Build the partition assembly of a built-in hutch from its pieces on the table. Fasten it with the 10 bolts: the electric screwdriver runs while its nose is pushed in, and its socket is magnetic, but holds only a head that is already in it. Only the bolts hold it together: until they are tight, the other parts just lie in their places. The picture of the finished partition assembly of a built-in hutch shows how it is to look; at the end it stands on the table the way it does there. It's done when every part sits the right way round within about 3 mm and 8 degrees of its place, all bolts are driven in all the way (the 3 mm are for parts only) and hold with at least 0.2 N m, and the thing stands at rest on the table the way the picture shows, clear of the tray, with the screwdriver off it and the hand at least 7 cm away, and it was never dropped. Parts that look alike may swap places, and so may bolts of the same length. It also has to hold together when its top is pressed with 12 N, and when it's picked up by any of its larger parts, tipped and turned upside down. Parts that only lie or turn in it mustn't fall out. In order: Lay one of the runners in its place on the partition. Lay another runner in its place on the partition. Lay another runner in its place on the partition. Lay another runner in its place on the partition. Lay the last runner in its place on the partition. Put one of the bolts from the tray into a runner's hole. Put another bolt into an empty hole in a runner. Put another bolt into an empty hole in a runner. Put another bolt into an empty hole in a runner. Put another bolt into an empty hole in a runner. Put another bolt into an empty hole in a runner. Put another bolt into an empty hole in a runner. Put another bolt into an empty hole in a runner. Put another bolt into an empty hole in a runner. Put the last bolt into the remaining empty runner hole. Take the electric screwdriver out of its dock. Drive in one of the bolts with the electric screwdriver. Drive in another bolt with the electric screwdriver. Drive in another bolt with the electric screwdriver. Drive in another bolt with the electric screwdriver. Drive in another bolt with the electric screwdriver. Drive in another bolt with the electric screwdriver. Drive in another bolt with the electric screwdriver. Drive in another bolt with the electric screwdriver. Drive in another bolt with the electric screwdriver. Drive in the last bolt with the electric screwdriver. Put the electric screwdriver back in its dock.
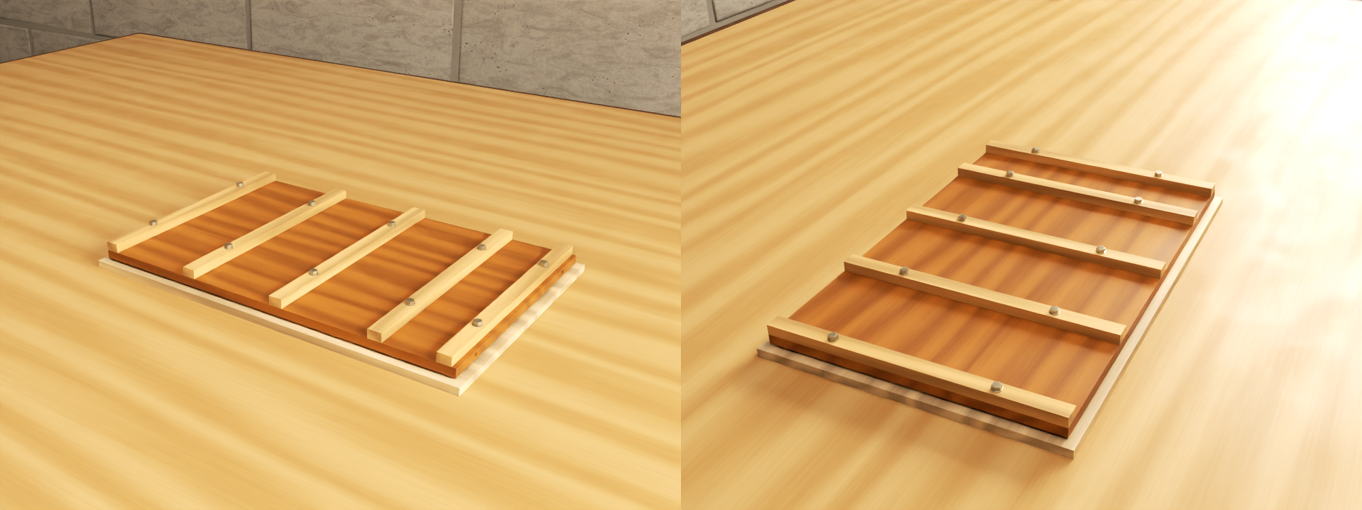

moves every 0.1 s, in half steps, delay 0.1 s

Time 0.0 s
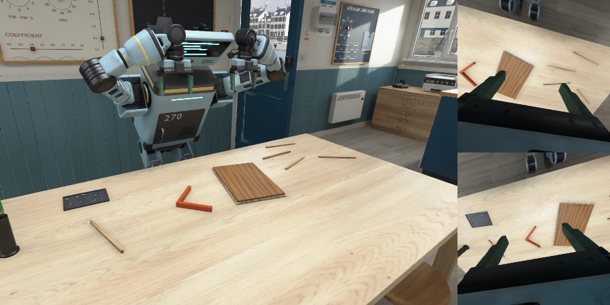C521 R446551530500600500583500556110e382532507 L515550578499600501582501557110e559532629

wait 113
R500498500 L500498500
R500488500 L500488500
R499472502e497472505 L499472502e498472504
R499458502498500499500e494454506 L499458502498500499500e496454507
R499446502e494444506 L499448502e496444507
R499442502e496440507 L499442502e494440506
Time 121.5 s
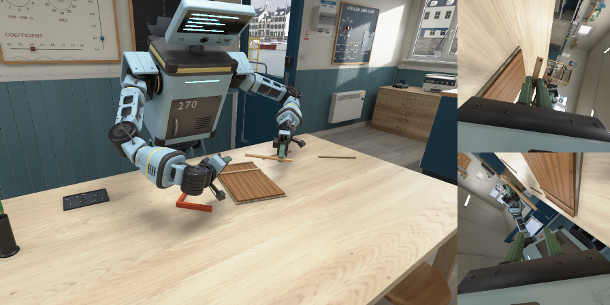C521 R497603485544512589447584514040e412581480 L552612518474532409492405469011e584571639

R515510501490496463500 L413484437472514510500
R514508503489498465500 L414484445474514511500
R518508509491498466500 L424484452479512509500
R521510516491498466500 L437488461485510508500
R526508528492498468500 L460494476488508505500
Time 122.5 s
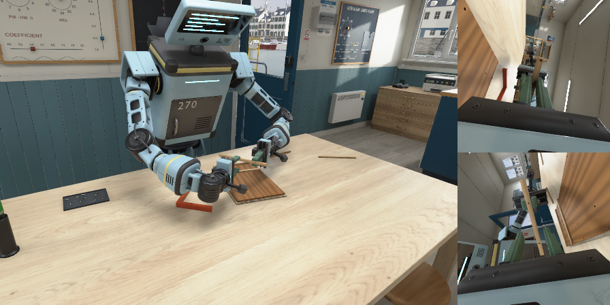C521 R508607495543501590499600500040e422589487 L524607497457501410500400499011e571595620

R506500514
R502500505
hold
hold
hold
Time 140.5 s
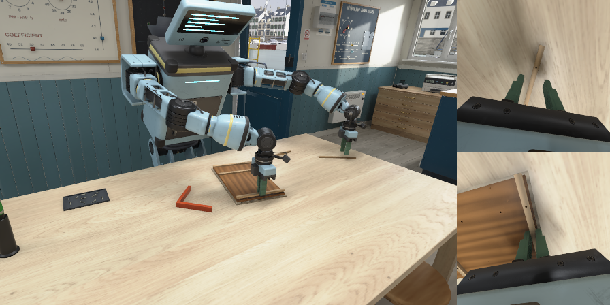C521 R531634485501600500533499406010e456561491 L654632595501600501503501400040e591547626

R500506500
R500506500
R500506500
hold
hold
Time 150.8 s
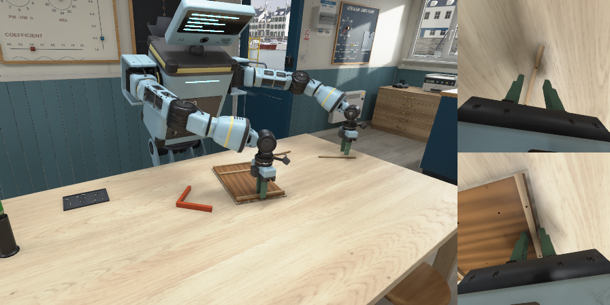C521 R531636485500600499533499406024e457562492 L654632595501600501503501400040e591547626

R500496500 L500502500500500500489
R498484499 L500508500
R498466499 L500516500500502500500
R500444500 L500526500500504500500
R499436502 L500528500
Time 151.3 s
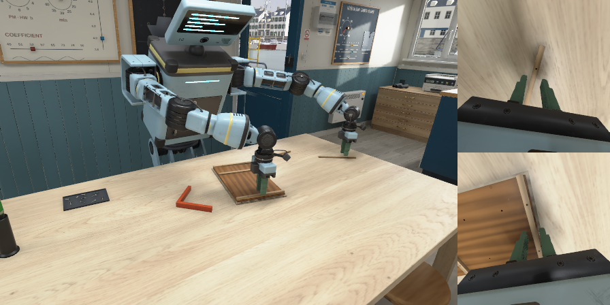C521 R531632485500600499533499406024e456560491 L654634595501600501503501400029e590548626

R500450500 L500520500
R499472502 L500512500
R499488502 L500508500
hold
hold
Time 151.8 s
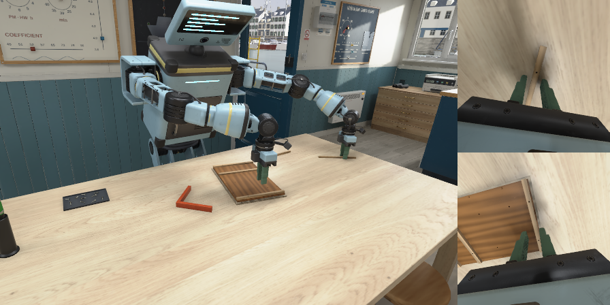C521 R531621485500600499533499406024e455554488 L654639595501600501502501400029e590552623

L500500500500500500471
hold
hold
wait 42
L500498500
R500500500500500500504 L500494500
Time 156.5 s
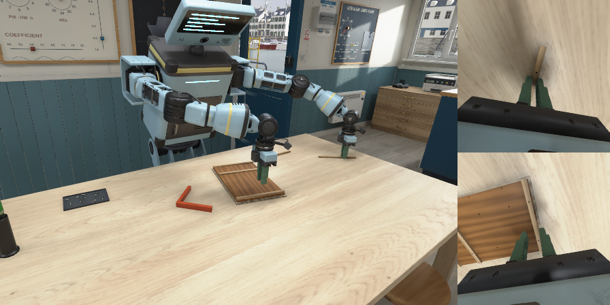C521 R531621485500600499533499406024e455554488 L654639595501600501502501400010e590552623

R500500500502500501500 L498480499
R499498502504502502500 L493468496499502502500
R497498510507506504500 L481458485494504503500
R494498520514508508500 L467456469487508507500
R489498528522512510500 L452460454481512510500
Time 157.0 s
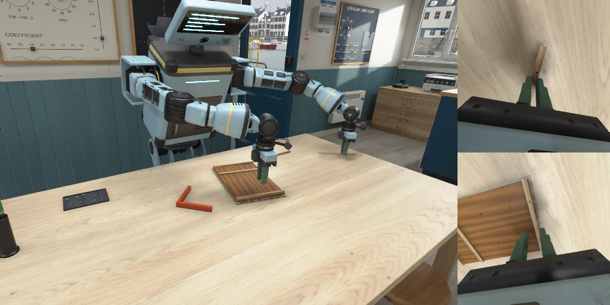C521 R531621485499600501532501405024e455554489 L653634594500600500501500400010e590547628

R486498531526516512500 L440468443475514512500
R484498534528520511500 L430476435471516512500
R485496540529520509500 L424482430469516511500
R486494538531520510500 L422486430467516510500
R486494538531518510500 L422486433467516510500
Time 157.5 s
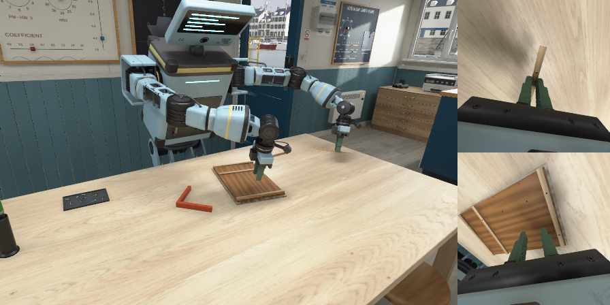C521 R527620494492597524517525405028e456557490 L638625579490597480489479403010e589543639

R487494536530518507500 L425486432467516510500
R487494536531520505500 L426484431468516508500
R489494537532520504500 L426484431467514507500
R489496537532518504500 L425484432467514507500e498502504
R491494538530518503500 L424484434468514505500
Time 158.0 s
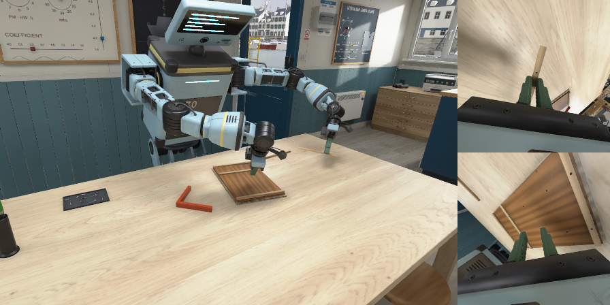C521 R523618505493583555495555416028e452563489 L615620558477585452477447418010e588545644

R490494535531520501500 L425484432466514504500
R491496534531520501500 L424486434466512504500
R494492533532520499500 L427484433464510503500
R494490536531518496500 L430482433465510502500
R493490535531518496500 L428482432465510502500
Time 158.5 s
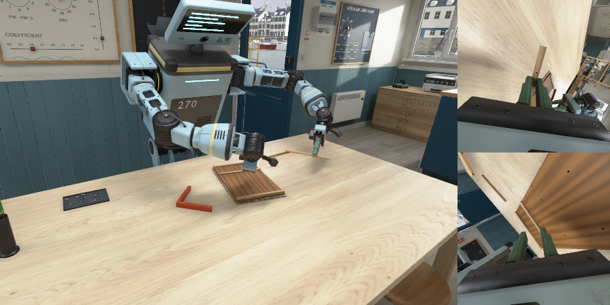C521 R521616515505563577481576438028e443572487 L594616539467565431471424442010e588548643

R493490535531518496500 L428480432465510502500
R491490534532520495500 L429482434465508502500
R493492537531520494500 L426482435464506499500e497544471
R498496542527518492500 L423482436464506499500
R502498542522512494500 L428482436464506499500
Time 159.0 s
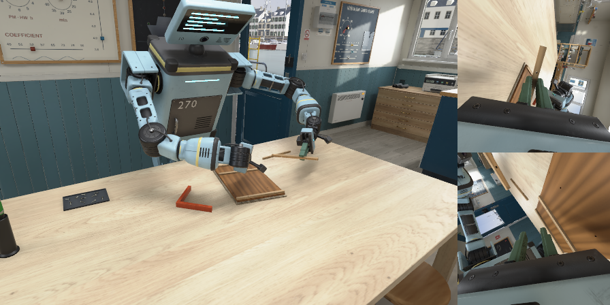C521 R519614524520541589476590464028e431584488 L577611522461542418468410469010e588558636

R506502540516508495500 L428482439464504499500
R510506533508506498500 L438484446468502501500
R508506527 L448484454472502501500
R504504518 L465488468482500499500
R501504510 L482494483491500500500
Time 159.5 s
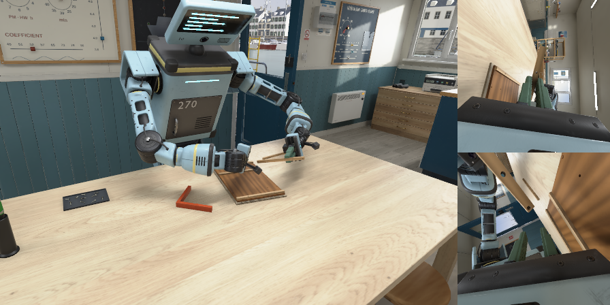C521 R520615535530526592478595480028e428592491 L557606504457513410466406502010e583576628

L492498493496500500500
L498500499
hold
hold
hold
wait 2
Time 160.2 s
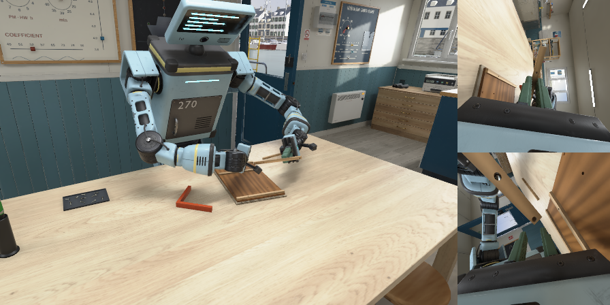C521 R521615536530526592478595480028e428592492 L554605502458509410466406506010e581580626

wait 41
R498498495 L501500503
R496496486 L502500508
R489492474 L505498516501504498500
R474490463497500501500 L501500519504508497500
R454490450495500502500 L493504517509514496500
R437490444489500503500 L483508514514520491500
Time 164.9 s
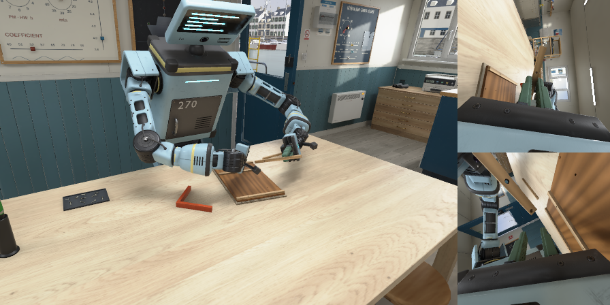C521 R518613531530527591477595479028e425590490 L555605505455511411465406506010e582578628

R423492445486500506500 L476512510517526489500
R411494450483500507500 L471514507518530487500
R408494451483500507500 L469512506517530484500
R408494451483498507500 L471512507517532484500
R407494452483498507500 L474512506517532484500
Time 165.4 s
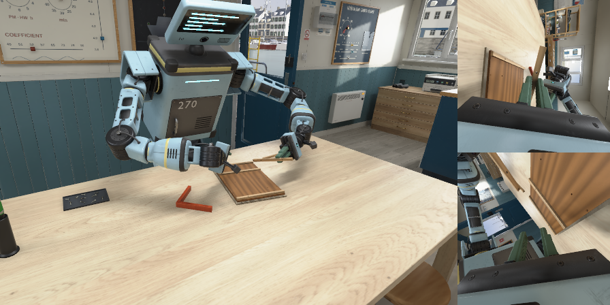C521 R499612517529539587473591468028e405584481 L549608508440526425458409502010e587566621

R407494452483500507500 L472514505517530482500e505460448
R410492452484500505500 L471512507515530481500
R415492454484498505500 L473510508512532482500
R427494463486498506500e442462498 L474510506512532482500
R446496473489498503500 L476512507511530479500
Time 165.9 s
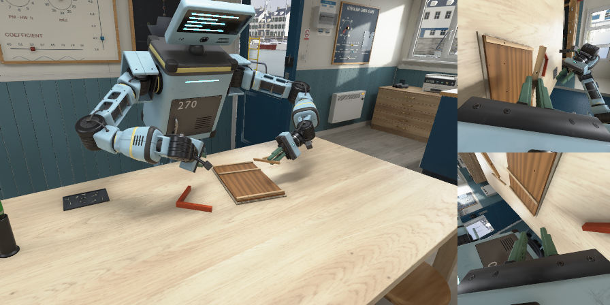C521 R474610504527554579469583454028e383574479 L541611510427547450444417503010e587557607

R467500485495498502500 L477512506510530478500
R486500492497500501500 L477512506507530479500
L476512507507530479500
L477512508507532479500
R500500500 L478510506505532478500
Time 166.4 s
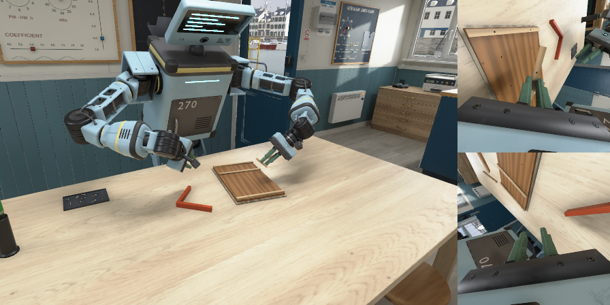C521 R464609499525561575467579448028e376570479 L534615512428566479431430516010e585551594

L478512504503530477500
L478512504502530476500e479472455
L479510505499530477500
L481508506499530477500
L481510506499532477500
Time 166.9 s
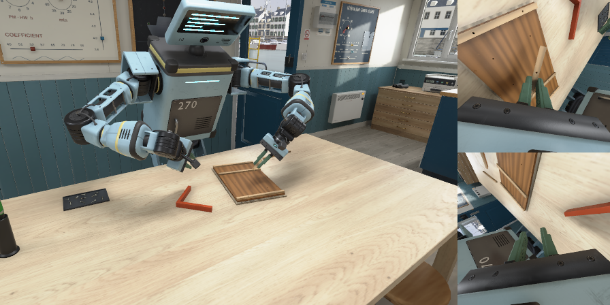C521 R463609499525561576467579448028e376570479 L528618513441581500425445536010e579545582

L480510503496532478500
L481510501495530479500
L483510502494530478500
L483510502492530477500
L482508499491530479500
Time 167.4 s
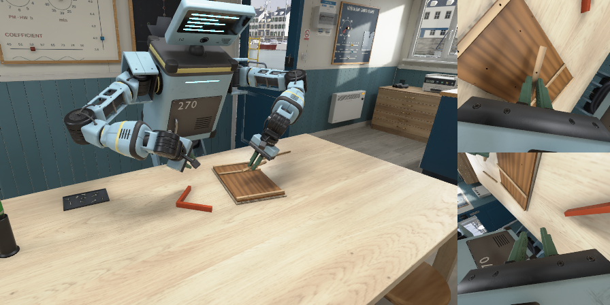C521 R464609499525561576467579448028e376570479 L522621514462592512429463560010e573540572

L482508499491530479500e472476471
L480508499490530481500
L479508498487530482500
L479510498487530482500
L481510497484530483500
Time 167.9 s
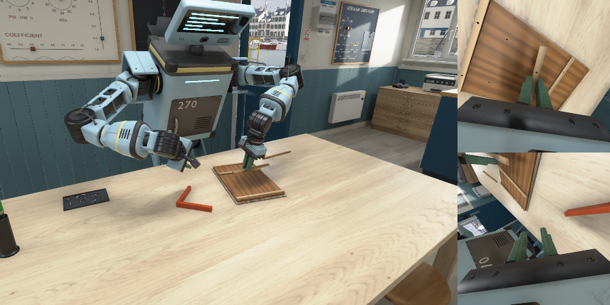C521 R463609499525561576467579448028e376570479 L518623514482598511442480579010e566534564

L480516499485530485500
L483522498487524486500
L488530496490516490500
L492532498494510494500e484508487
L496530500
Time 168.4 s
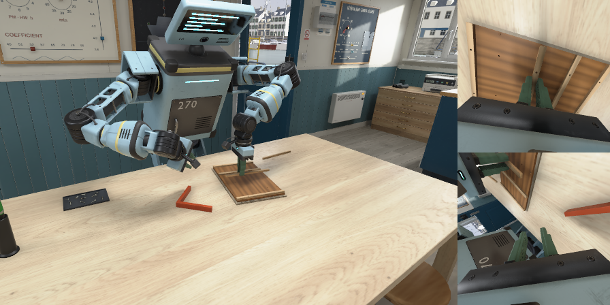C521 R463609499525561576467579448028e376570479 L512628513499600500464500593010e560533559

L500522500500502500500
L502516501
hold
L500502500
hold
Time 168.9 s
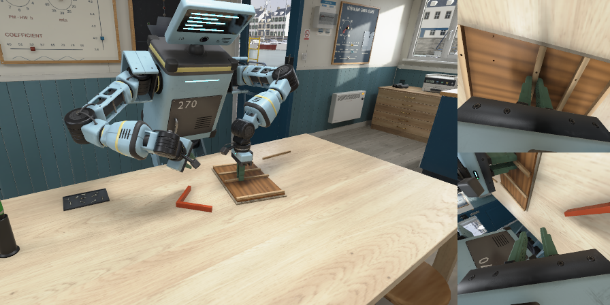C521 R464609499525561576467579448028e376569479 L512633513500600499466501594010e558535558

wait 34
L500502500
L500506500
L500508500
L500506500
L498506499
hold
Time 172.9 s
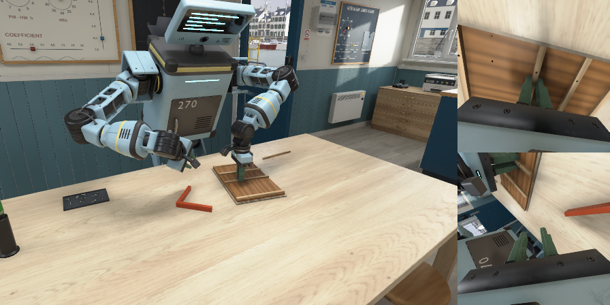C521 R464609499525561576467579448028e376569479 L512635513500600499466501594010e558536557

L500504500
hold
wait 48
L500504500500500500515
L500504500500500500514
hold
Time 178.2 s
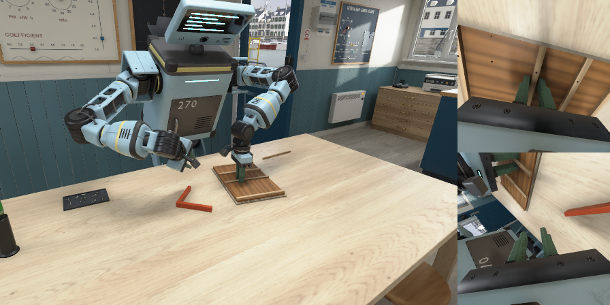C521 R463609499525561576467579448028e376569479 L512635513500600499466501594024e558537557

hold
hold
L500496500
L500492500
L501482503
L503472506500500500516
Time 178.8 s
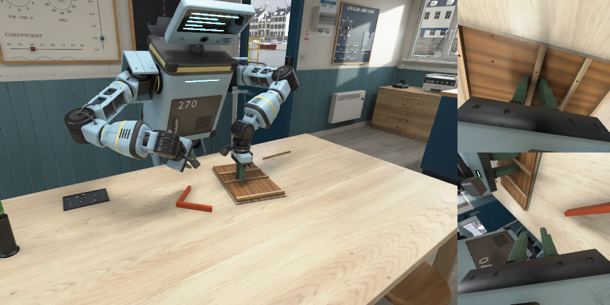C521 R464609499525561576467579448028e376569479 L512634513500600499466501594024e558536557

L515466519500498500500
L528466536500494500500
L543476555500492500500e544464544
L553486570500492500500
L558494581502492501500e566496576
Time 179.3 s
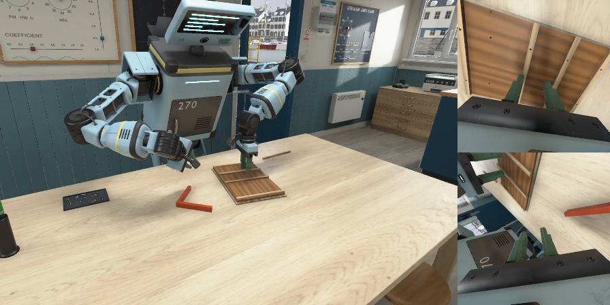C521 R463610499525560576467579448028e376570479 L519627523500600499462501593040e565529564

L561496585500490500500e573514592
L564504589500490500500e570526601
L564506589502490501500e563530607
L563498582500490500500e552526614
L561508585503490499500e544540621
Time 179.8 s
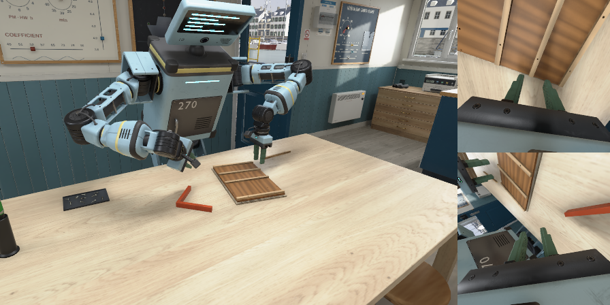C521 R464609498525561575467579448028e376570479 L535626544499600498455501589040e583531590

L562502583500490500500e532536631
L562506588500490500500e521536638
L564502584501490498500
L562504579501492498500e495520627
L552510564500492500500
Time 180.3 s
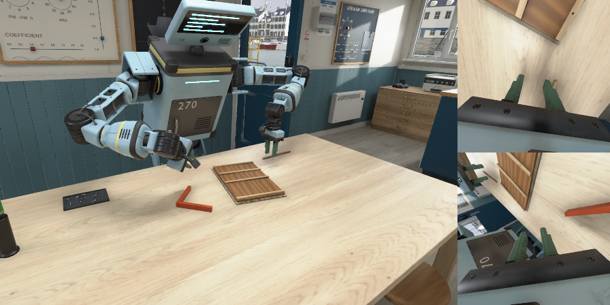C521 R464609499525561575467579448028e376570479 L553627569500600498446501584040e591540627

L540516549502494501500
L523520528
L509520512501498498500
L504514502
L502508501
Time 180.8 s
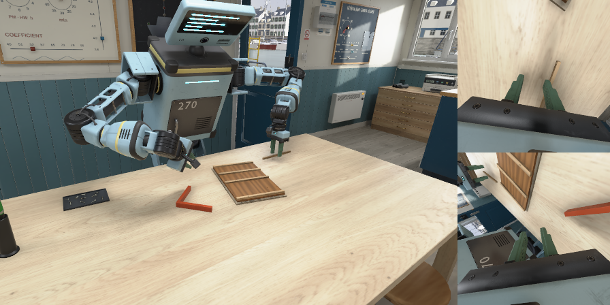C521 R463609499525561575467579448028e376570479 L560631579500600499443501582040e588544644

hold
hold
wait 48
L498502504500500500488
L488504518
L477506538
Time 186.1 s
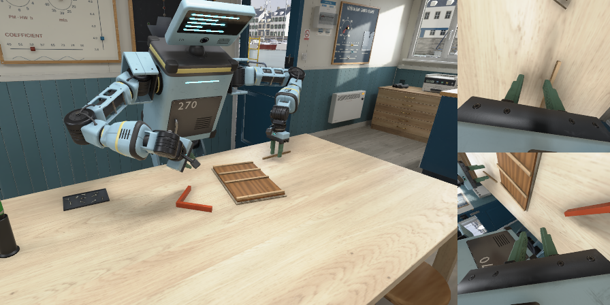C521 R464609499525561576467579448028e376570479 L560632579500600499443501582040e588544643

L474512545
L477520542
L487524525
L495526509
L500518500
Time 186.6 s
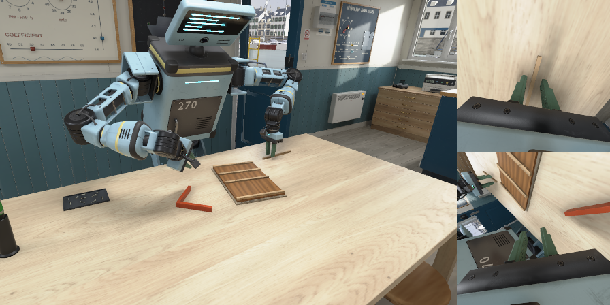C521 R463609499525561575467579448028e376570479 L555637589500600499443501582028e586546650

L500508500
hold
L500500500
L500500500500500500472
hold
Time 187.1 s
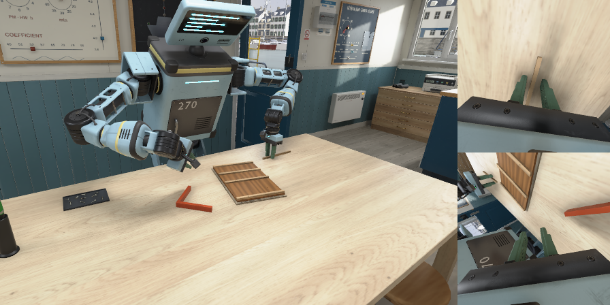C521 R463609499525561575467579448028e376570479 L555639589500600499443501582028e587547649

hold
hold
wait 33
L501498498
L501494498
L499484497
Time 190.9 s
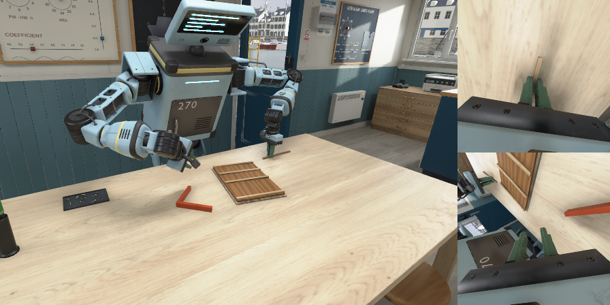C521 R464609499525561576467579448028e376570479 L555638589500600499443501582007e587547649

L499470497
L498458487504494502500
L494452474505486503500
L491456457508478507500
L490464442509472509500
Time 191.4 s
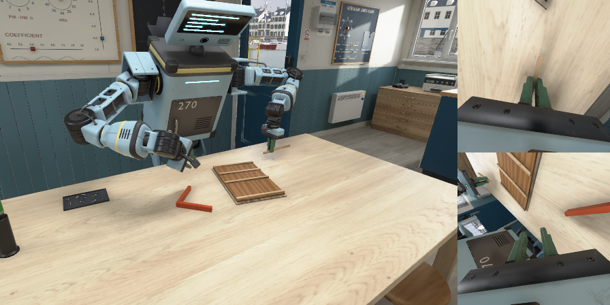C521 R464609499525561575467579448028e376570479 L554628584498600501437498577007e587545649

R503500499500500500512 L488472434510468510500
R506498501497502501500 L487478432510466510500
R520496504497508501500 L487482432508464511500
R542490511496516500500 L485484431507464513500
R564486516494524499500 L485484431507466513500
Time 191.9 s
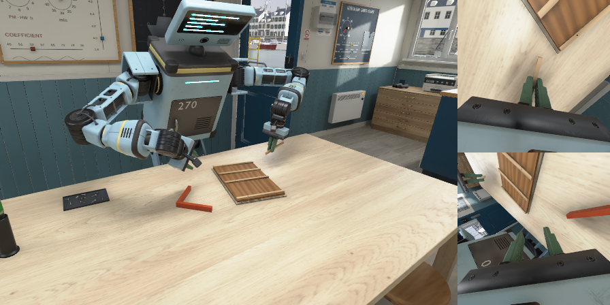C521 R467608499528562573464578448040e377570479 L551622566486599508417484553007e591542629

R579484518493530496500 L488484430507466513500
R586484517494534494500 L488486430505466512500
R590482519494534494500 L485488431504466514500
R591480522495534493500 L483486430503464515500
R592480523498536492500e541500492 L486484429501464514500
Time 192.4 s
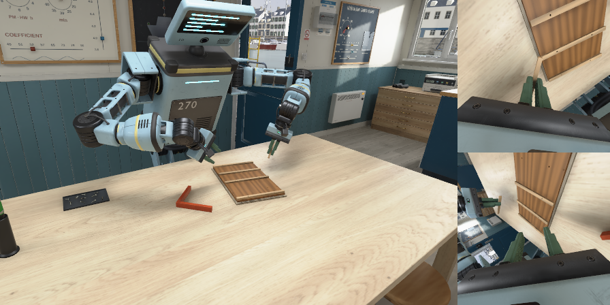C521 R489604504549565558453576455040e384571477 L547618547471596507407471522007e590543613

R594480523500536491500 L486482429500466513500
R600482525501534489500 L486482429500466513500
R602490525502532488500 L486482429500464513500
R599496526504530488500 L487482427499464515500
R586506526503522490500 L485482426497466514500
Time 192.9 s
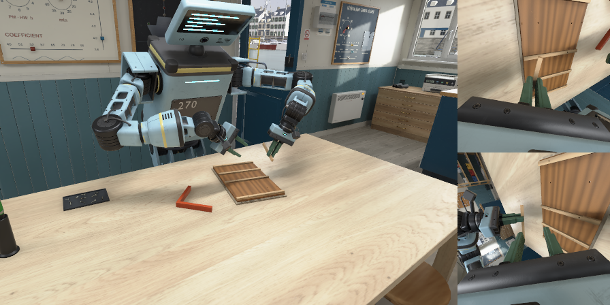C521 R516600511571558540449581472040e399574476 L544613527458591495410458490007e588544602

R567514523502514492500 L486484429497466514500
R548518517 L488484434496468512500
R532518513 L490486442496472512500
R519514508 L491490457496480507500
R509510505500502500500 L497496476498490504500
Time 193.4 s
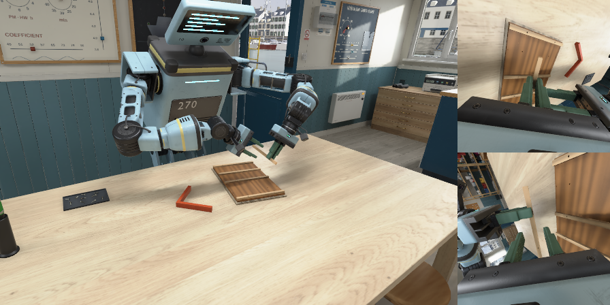C521 R531603516576555535450584477040e413580479 L540608509451585480422447467007e585546594

R504504502 L499496490497496501500
hold
L500500500500500500500
hold
hold
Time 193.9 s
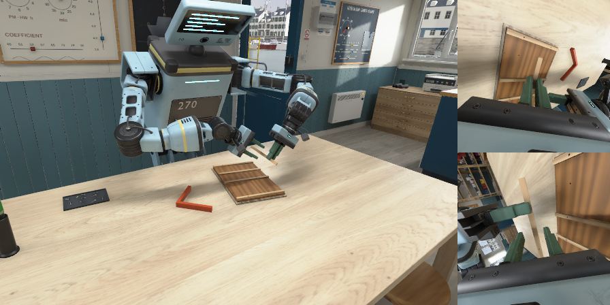C521 R532604517576555534450584478040e414581480 L540608507451584478423446465007e585547593

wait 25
R500500500500500500488
R502502501
R507506504e507496499
R512510507
R516514509
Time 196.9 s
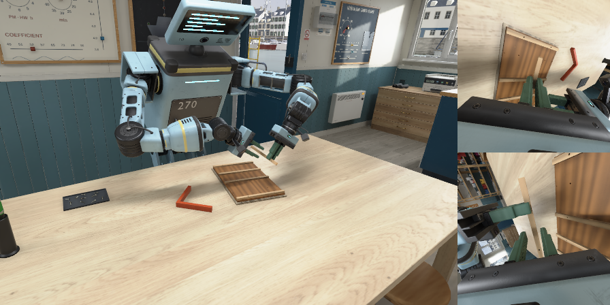C521 R532604517576555534450584478028e415580480 L540608507451584478423446465007e585547593

R514514508
R510508503
R506504501
R502504501
R500502500
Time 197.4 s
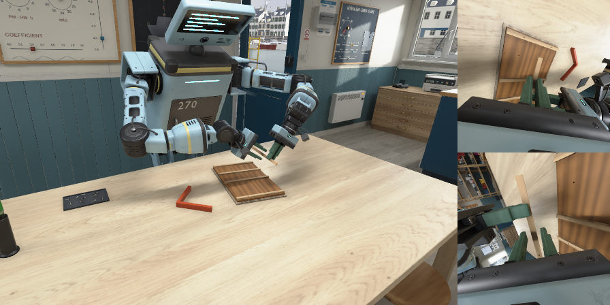C521 R535607519576555534450584478028e418582481 L540608507451584478423446465007e585547593

hold
R501500498500500500472
hold
hold
hold
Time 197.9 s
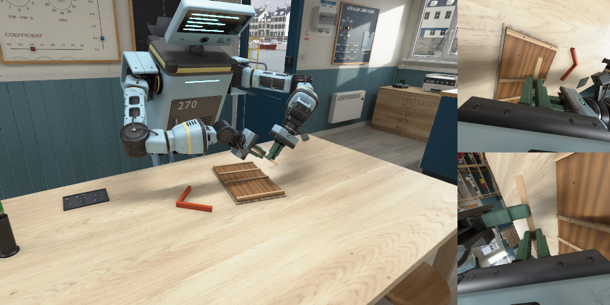C521 R535608519576555534450584478010e418582482 L540608507451584478423446465007e585547593

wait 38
L500500500500500500519
hold
hold
hold
L502498501
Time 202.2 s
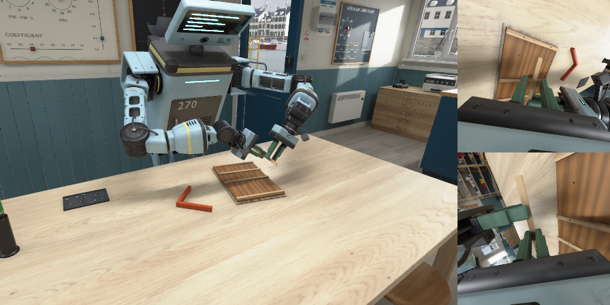C521 R535607519576555534450584478010e418582482 L540608507451584478423446465026e585547593

L504494500
L508484502
R496498498 L512474507
R490494497 L516464509500496504505
R485488494498498499500 L517456511501492512500e508484523
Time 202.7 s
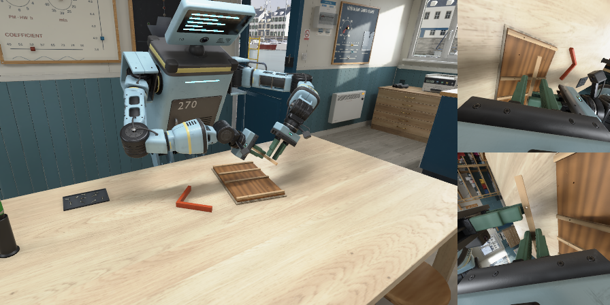C521 R535607518576555534450584478010e418582481 L542605508451584478423446465026e585545594

R483486493496496498500 L515456510501490519500
R487488495492490493500 L507464508505486525497
R492496498487484491500 L501476507506484531500
R499498502484480487500 L496480503505482532500
R505500503483480486500 L495486502505484532500
